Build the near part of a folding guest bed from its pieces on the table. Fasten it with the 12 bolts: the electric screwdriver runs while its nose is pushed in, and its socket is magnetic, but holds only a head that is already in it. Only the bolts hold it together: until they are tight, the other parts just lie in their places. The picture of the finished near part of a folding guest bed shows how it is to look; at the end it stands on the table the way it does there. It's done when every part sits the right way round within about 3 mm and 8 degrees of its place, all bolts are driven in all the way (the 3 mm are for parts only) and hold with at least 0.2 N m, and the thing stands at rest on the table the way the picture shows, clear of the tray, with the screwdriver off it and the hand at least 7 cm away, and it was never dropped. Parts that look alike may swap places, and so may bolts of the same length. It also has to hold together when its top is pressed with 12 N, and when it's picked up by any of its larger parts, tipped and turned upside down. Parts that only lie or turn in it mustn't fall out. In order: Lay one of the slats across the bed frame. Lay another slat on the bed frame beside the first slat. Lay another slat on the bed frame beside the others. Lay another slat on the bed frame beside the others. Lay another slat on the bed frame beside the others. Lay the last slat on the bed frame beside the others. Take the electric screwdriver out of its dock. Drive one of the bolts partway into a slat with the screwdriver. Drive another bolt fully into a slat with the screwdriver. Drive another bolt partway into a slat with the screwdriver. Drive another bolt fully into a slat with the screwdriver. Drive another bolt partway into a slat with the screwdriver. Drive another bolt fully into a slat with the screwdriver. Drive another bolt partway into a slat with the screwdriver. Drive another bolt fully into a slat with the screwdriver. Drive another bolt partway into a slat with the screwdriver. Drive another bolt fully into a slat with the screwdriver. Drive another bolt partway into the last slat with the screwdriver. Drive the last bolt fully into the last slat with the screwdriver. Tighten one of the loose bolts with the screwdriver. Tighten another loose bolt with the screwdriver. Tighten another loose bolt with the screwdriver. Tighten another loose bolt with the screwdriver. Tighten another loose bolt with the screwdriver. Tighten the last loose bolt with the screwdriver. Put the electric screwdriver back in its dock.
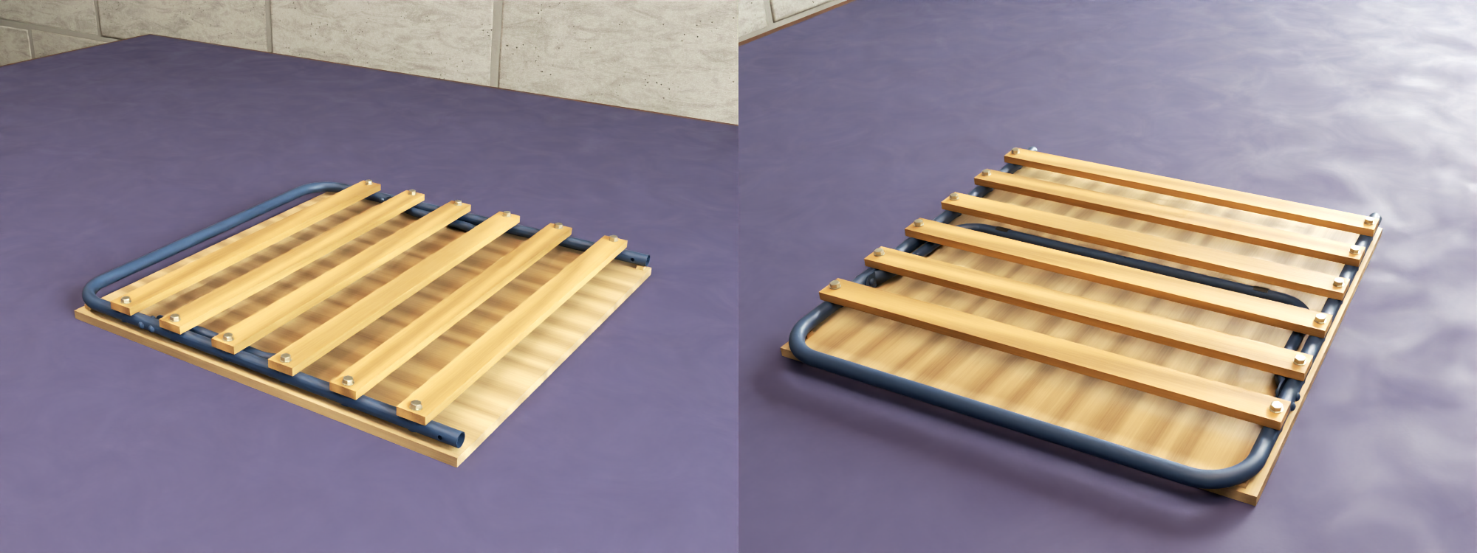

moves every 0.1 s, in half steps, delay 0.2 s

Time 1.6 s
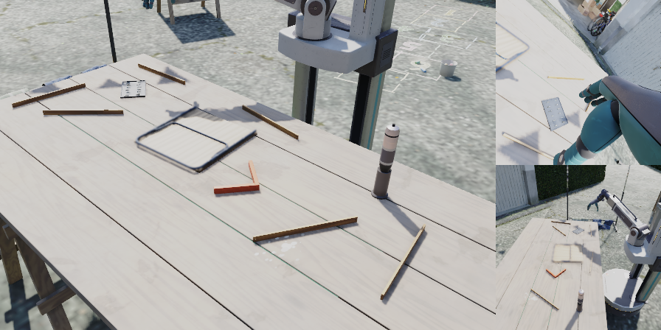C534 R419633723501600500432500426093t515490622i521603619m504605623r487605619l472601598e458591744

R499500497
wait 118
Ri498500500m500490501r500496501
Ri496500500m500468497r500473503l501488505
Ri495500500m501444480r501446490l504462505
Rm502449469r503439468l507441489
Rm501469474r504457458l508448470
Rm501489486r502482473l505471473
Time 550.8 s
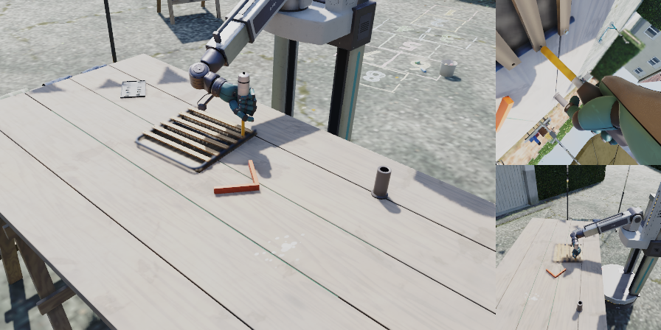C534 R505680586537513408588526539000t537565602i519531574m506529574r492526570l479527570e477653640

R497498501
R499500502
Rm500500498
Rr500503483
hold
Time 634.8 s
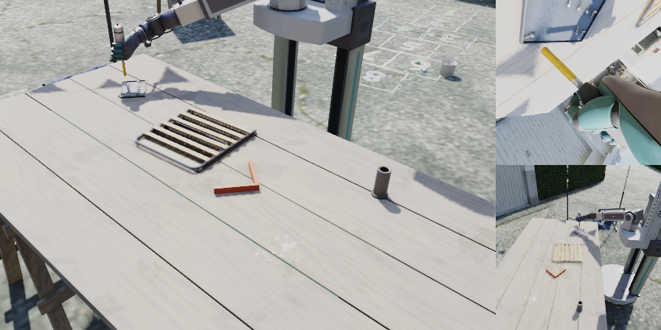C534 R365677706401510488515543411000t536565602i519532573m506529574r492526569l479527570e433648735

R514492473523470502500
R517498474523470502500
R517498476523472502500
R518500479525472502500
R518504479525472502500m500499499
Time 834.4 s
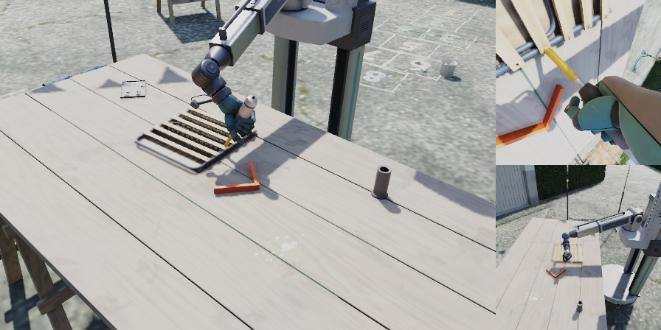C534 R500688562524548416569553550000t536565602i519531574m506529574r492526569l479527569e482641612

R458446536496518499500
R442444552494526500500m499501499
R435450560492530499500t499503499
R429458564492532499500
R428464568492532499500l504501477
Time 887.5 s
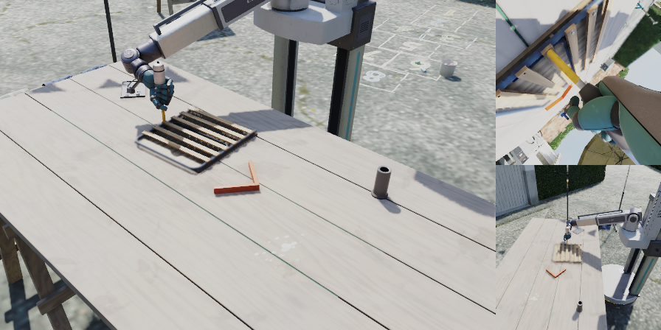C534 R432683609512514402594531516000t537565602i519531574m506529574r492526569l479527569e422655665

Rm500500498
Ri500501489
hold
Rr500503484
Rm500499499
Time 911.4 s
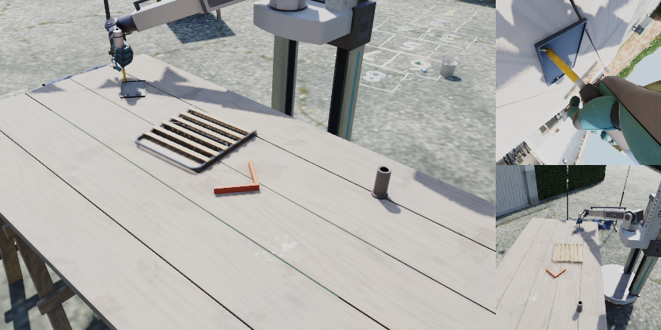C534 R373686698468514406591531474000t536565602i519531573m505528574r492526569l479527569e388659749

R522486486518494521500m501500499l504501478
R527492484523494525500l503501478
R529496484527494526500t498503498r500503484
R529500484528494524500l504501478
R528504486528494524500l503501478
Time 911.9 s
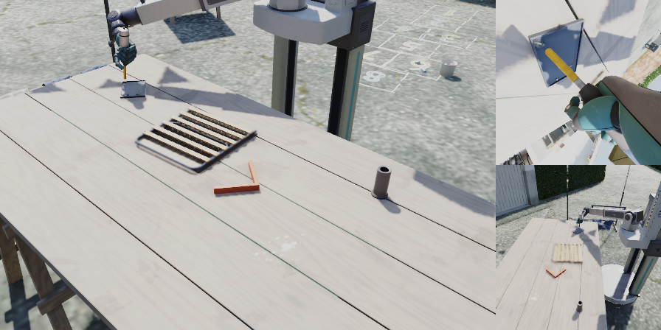C534 R377683695469521407585549482000t536565602i519531573m506529574r492526569l479527569e394650745

R526510486528494524500m500501499
R526512486528494524500l504501478
R525518488525494526500m499500500l503501478
R525522490525494526500
R524528491528494524500
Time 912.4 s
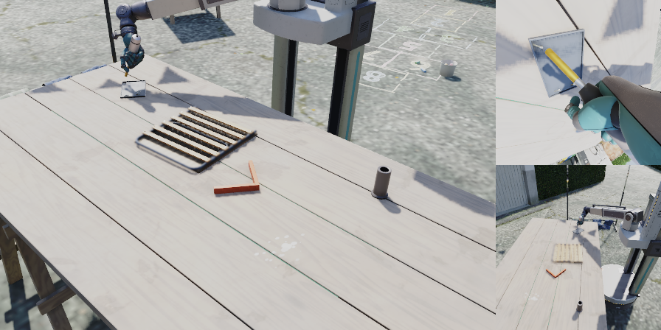C534 R384686692467535412572570501000t536565602i519531573m506529574r492526569l479527569e406642735

R522532491528494524500m500500499
R522536493526494524500
R521538495524496523500l504501478
R516534497521496520500l503501478
R511526498518498515500
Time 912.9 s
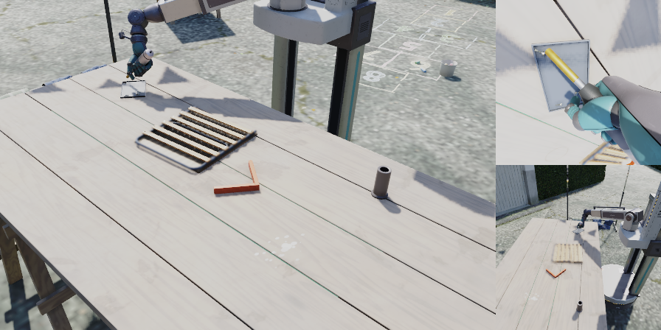C534 R390696690463545419553582521000t536565602i519531573m505529574r492526569l479527569e420642726

R509520499514498509500l504501478
R506512500509498505500l503501478
R504508499506500502500
R503504499504500501500l504501478
Rl503501477
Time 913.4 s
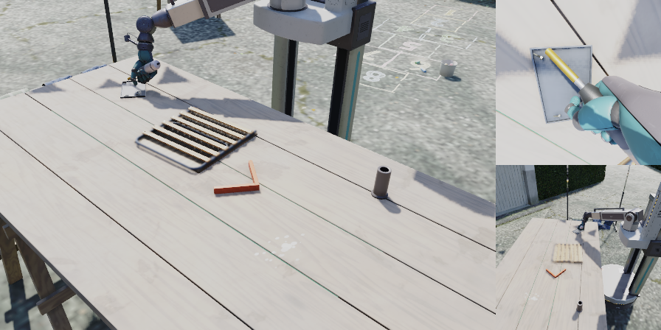C534 R392702690459549423542585531000t536565602i519531573m505529574r492526569l479527569e428645721

R500500500503500499500t499503498l503501478
Rl504501478
Rl503501477
hold
Rl504501478
Rl503501477
hold
Rl504501477
Rm500500498l503501477
Rt498503499
Rl504501478
Rl503501477
Rm501500499
Rl504501478
Rl503501477
hold
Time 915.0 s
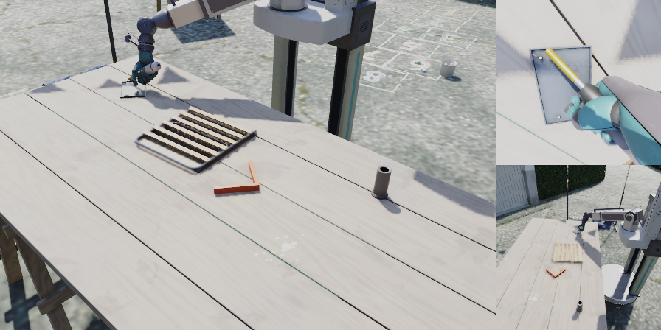C534 R393703690459550424542585533000t536565602i519531573m505528574r492526569l479527569e428645720

Rl504501478
Rm500500499l503501477
hold
Rm499500499l504501478
Rl503501477
hold
Rl504501478
Rl503501477
hold
Rl504501478
Rl503501477
Rm500499500l503501478
Rl504501478
Rl503501477
Rm501500499
Rl504501478
Rt497503498l504500478
hold
R500500494506496496500
R500502487512490489500m500501499
R500504483515488486500t498502499l504500479
R497504484515488486500
R496504488512492489500m499500499
R496504494506496494500
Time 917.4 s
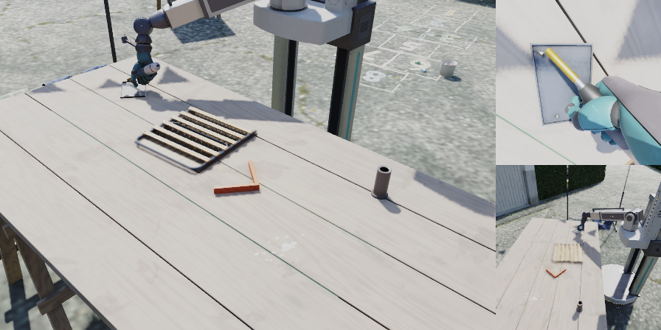C534 R393703688466556425544580540000t536566601i519531573m506529574r492526569l479527569e425645716

R496504499503498497500
R497504503
R497504503
R497504501
hold
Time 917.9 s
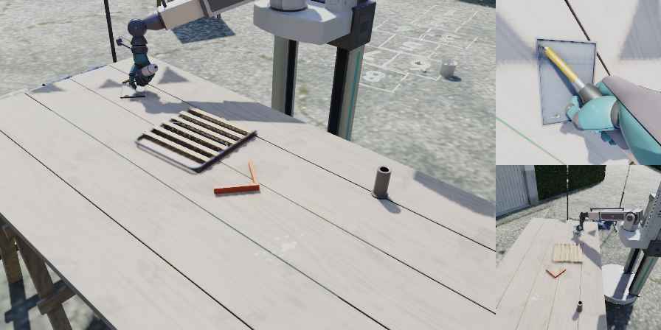C534 R392705687471562427546576546000t536565601i519531573m505529574r492526569l479527569e421645713

R500502500l504501480
R499502502
R499502502m501500499
hold
R497500501
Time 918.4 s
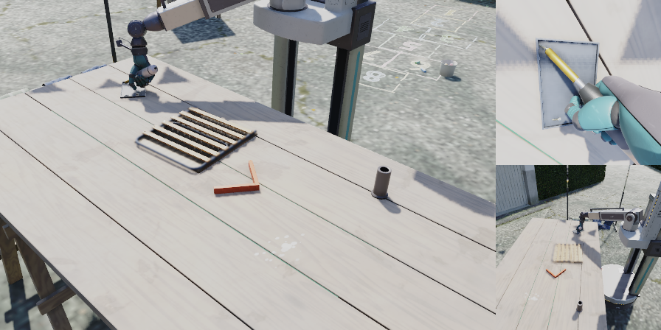C534 R392706687471562427546576546000t536565601i519531573m505529574r492526569l480527569e420646713

R495498502
R495498502
hold
Rl503501481
Rt499503499
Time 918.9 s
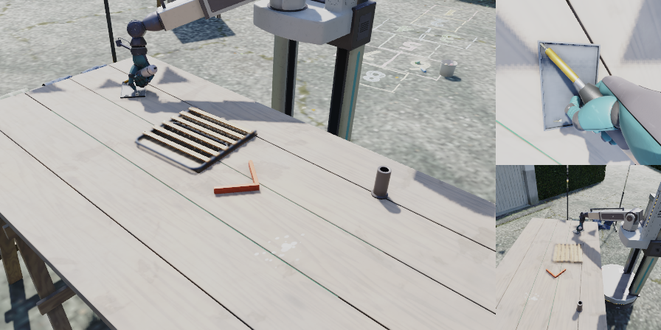C534 R391706688471562427546576546000t536565601i519531573m506529574r492526569l480527569e420646714

Rm499500499
hold
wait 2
Ri501500492
R497498501498500499500
R496496501492504504500
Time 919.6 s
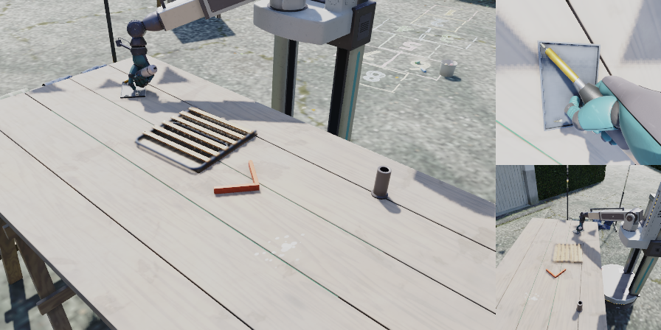C534 R391706688471562427546576546000t536565602i519531574m505529574r492526569l479527569e420646714

R494494500486510510500
R492492499483512513500
R492492499481512512500m501499500
R492490499481514512500
R492490499481514512500t498503498
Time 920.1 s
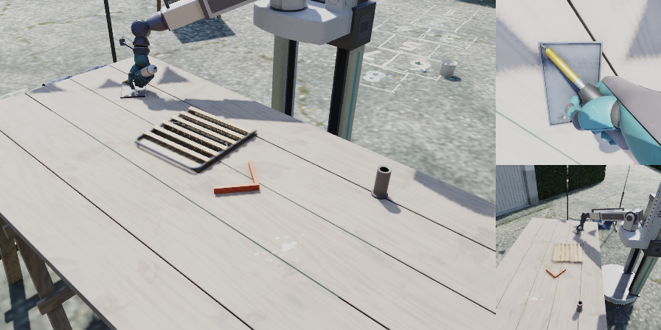C534 R390705687461552424543583535000t536565602i519531574m505529574r492526569l479527569e423647717

R494492500481514512500m500500499
R493492502481514512500l503501482
R493492502480514514500
R495492502480514514500i500500491
R495490502481514512500
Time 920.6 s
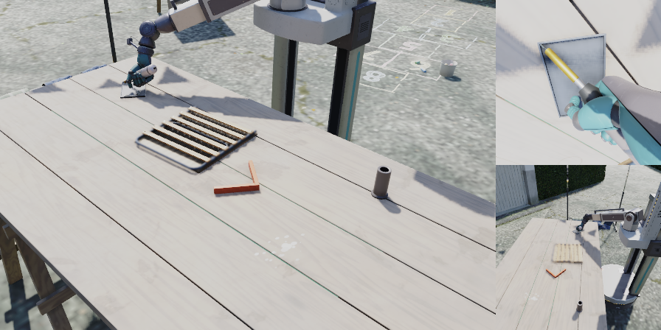C534 R387702687446533423535592516000t536565601i519531574m506528574r492526569l479527570e430650722

R495490502481514512500m500501499
R495492502481514512500i501500491
R495492502481514512500
R495492502481514512500
R497492503479514512500t498503499l504501482
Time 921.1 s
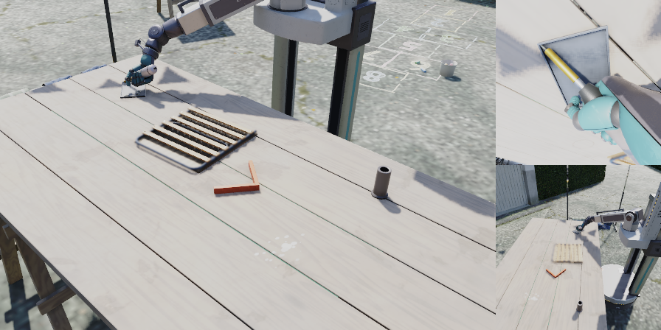C534 R385699688434513426523597496000t536565601i519531574m506529574r492526569l479527570e437654725

R497492503479514512500
R497492503481514512500
R496492505481514512500
R498492506481512512500
R498492506481512512500m499500499
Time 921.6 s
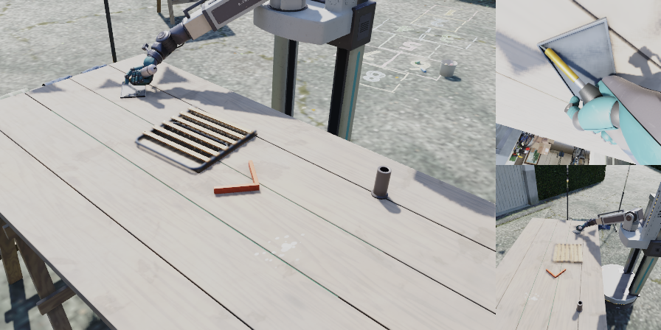C534 R384696689425492435509597478000t536565602i519531574m506529574r492526569l479527570e443660727

R499494504482512511500
R499494504483514511500
R499494504483514511500
R498494506481512512500
R500494506481512512500t497504498l503500482
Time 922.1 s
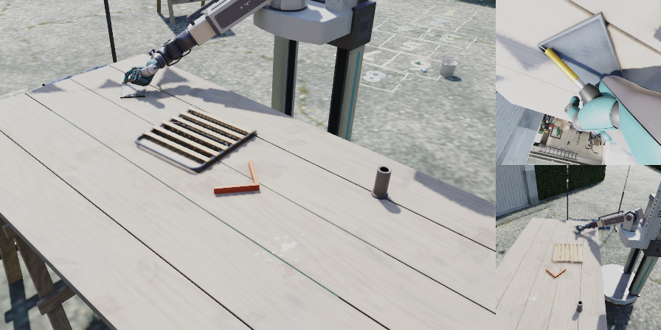C534 R384693691420472447493592462000t536565602i519531574m505529574r492526569l479527570e448666727

R500494506481514512500m501499499
R498494506482514511500
R500494506481514512500
R500494506482512511500
R501496504487508506500l503501482
